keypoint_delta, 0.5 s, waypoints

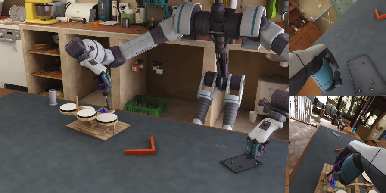R -207 596 1623, 20 98 3, 72 -12 -68, 25, tips 22 36 153, 33 81 154, 9 82 153. L 443 717 1159, 0 100 0, 78 0 63, 0, tips 24 -44 134, 27 -72 136, 9 -54 93. Base. Camera 1547, 0 37 93, 100 0 0

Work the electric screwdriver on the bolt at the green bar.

R497486499523496499481504505t501528490i499489497m499486495 L501500500500500500500500500t500500500i500500500m500500500 B500500500
